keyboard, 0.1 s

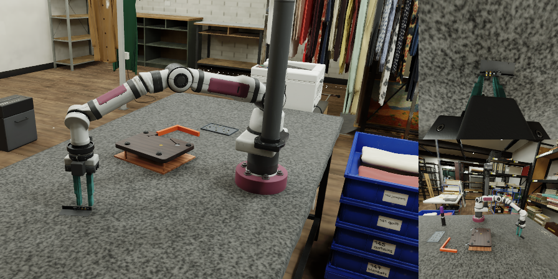R -324 565 963, 0 100 0, -100 0 3, 21. Camera 587, 2 36 93, 100 -4 0

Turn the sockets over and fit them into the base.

> f2 s1
